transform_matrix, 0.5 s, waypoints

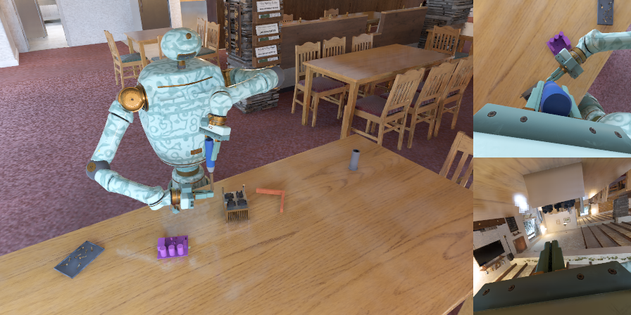R 465 -81 143, 25 96 -12, -97 26 0, 3. L 468 -73 319, 11 -32 -94, -94 -35 1, 32. Base. Camera 1409 -492 930, -74 42 -52, 50 86 -2
right matrix: -0.026 -0.967 0.254 0.465 -0.117 0.255 0.960 -0.081 -0.993 -0.004 -0.120 0.143; gripper: 0.003
left matrix: 0.330 -0.937 0.112 0.468 -0.880 -0.348 -0.323 -0.073 0.342 0.008 -0.940 0.319; gripper: 0.032
base: 0.000 0.000 0.000

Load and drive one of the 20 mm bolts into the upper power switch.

right matrix: -0.026 -0.967 0.254 0.465 -0.117 0.255 0.960 -0.081 -0.993 -0.005 -0.119 0.143; gripper: 0.000
left matrix: 0.329 -0.937 0.113 0.468 -0.880 -0.348 -0.323 -0.074 0.342 0.007 -0.940 0.311; gripper: 0.000
